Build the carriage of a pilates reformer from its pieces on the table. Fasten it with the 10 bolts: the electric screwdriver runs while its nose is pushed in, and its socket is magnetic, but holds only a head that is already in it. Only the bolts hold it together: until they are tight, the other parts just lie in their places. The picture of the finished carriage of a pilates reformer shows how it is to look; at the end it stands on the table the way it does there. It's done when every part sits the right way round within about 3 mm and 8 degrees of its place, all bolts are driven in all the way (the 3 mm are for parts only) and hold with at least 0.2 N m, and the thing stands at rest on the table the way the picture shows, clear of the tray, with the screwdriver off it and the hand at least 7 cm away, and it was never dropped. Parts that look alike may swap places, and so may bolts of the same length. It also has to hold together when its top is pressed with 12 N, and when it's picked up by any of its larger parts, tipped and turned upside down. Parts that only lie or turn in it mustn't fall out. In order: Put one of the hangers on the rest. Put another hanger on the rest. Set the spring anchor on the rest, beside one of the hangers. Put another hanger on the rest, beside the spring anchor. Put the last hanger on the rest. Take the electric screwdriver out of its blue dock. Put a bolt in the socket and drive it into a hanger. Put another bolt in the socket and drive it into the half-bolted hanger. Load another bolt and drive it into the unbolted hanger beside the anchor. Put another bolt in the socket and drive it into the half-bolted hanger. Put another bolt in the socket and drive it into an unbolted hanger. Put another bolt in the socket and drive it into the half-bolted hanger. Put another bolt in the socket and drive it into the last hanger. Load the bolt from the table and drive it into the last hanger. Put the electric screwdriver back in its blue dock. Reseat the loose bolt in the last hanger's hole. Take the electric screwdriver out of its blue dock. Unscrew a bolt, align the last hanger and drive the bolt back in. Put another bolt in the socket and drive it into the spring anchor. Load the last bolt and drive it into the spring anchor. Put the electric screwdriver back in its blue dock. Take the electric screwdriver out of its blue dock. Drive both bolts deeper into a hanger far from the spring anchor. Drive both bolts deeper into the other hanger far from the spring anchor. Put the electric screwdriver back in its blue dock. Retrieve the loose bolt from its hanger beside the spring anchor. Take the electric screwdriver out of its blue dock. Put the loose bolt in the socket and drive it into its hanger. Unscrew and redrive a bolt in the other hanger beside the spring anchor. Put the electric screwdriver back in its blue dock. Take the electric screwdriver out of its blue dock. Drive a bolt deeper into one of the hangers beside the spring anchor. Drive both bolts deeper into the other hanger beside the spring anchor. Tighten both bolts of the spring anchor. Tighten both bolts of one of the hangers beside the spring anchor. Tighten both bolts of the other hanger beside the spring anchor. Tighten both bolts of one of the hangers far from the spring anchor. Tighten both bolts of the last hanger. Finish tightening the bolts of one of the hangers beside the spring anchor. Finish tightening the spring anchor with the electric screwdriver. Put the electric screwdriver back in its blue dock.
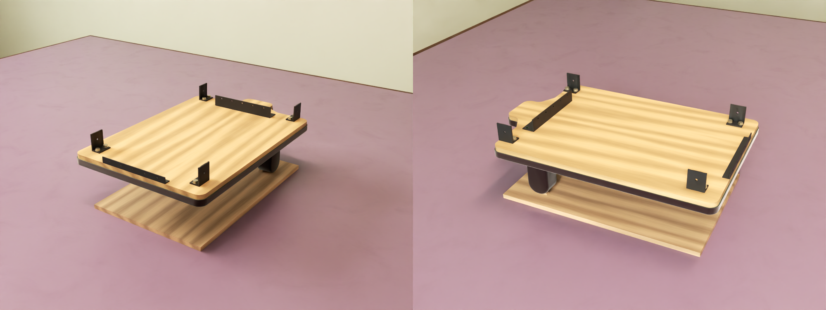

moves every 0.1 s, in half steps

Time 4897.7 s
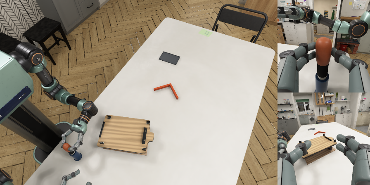C556 R431709282567502574574502433055t500463645i512536647m488536646e327723282 L399729323464501407407500536027t500522645i512478646m488478646e351738418

Lt500501500i500499500m500499500
Lt500502500i500498500m500498500
Lt500502500i500497500m500497500
Lt500504500i500496500m500496500
Lt500514500i500487500m500487500
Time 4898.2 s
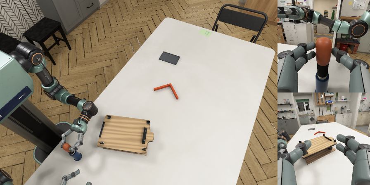C556 R431709282567502574574502433055t500463645i512536647m488536646e327723282 L399729324464501407407500536035t500526645i512474646m488474646e352738418

Lt500514500i500487500m500487500
hold
hold
hold
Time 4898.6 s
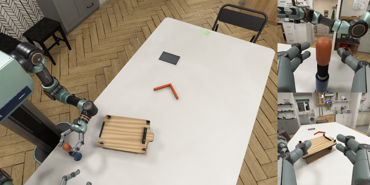C556 R431709282567502574574502433055t500463645i512536647m488536646e327723282 L399729324464501407407500536061t500540645i512461646m488461646e352738418

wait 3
L500498503
L502494509
L504492519
L512488536502500499500
